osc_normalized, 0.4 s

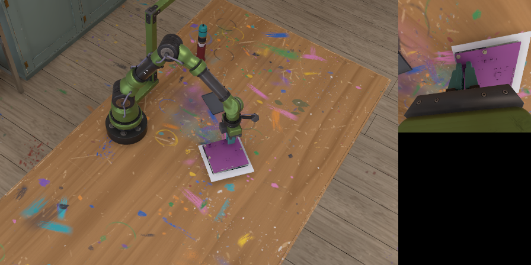R 398 161 73, 4 6 -100, 78 -62 -1, 10. Camera 841 -889 1657, -29 51 -81, 83 56 6

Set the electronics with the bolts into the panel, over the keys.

[-0.004, -0.009, -0.028, 0.006, -0.018, -0.013, 1.00]
